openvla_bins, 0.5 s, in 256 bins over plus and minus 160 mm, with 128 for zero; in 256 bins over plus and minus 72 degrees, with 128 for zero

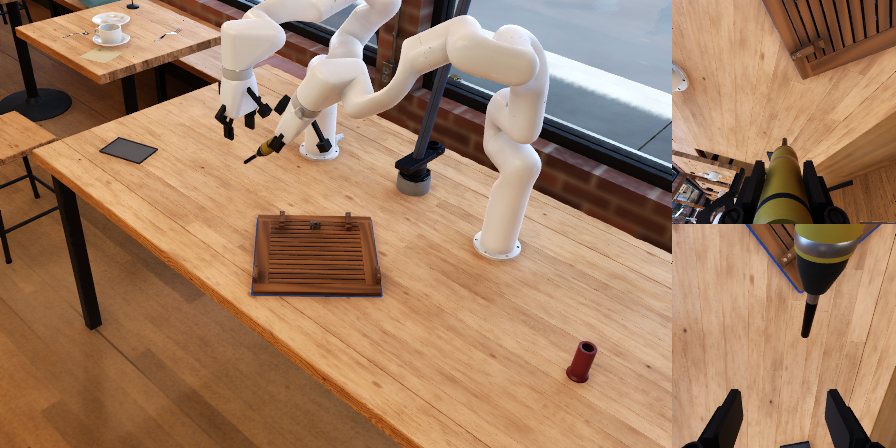R -256 -256 1824, -6 80 60, -61 45 -65, 70. L -136 -210 1712, -45 44 78, -45 64 -62, 33. Camera 1137, 6 -80 -60

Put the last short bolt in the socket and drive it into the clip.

128 128 128 128 128 128 201 142 135 128 97 154 163 0
